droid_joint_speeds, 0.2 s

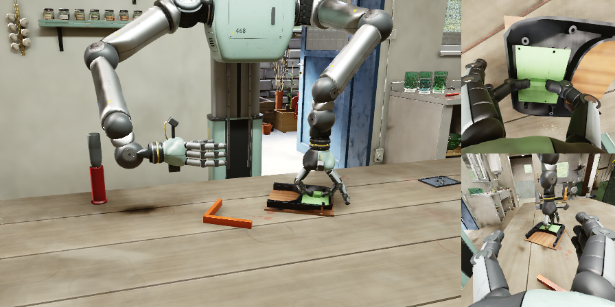R joints 34 59 -70 73 -38 73 105, 441 -228 938, 0 100 0, 100 0 0, 120, tips 0 -70 145, 23 68 147, 0 68 147, -23 68 147. L joints 81 11 -126 82 -50 -6 -138, 500 67 784, 3 -2 -100, -49 -87 0, 22, tips 0 20 129, 23 -86 141, 0 -20 130, -23 -87 141. Torso joints 831. Base. Camera 1482 -482 1211, -93 27 -26, 28 96 0

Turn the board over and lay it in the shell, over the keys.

[0.00, 0.00, 0.00, 0.00, 0.00, 0.00, 0.00, 0.05, 0.000, 0.000, 0.000, 0.000, 0.000, 0.000, 0.000, 0.000, 0.000, 0.000, 0.000, 0.000, 0.00, 0.00, 0.00, 0.00, 0.00, 0.00, 0.00, 0.80, 0.000, 0.000, 0.000, 0.000, 0.000, 0.000, 0.000, -0.006, 0.000, 0.000, 0.000, 0.000, 0.000, 0.000, 0.000, 0.00]
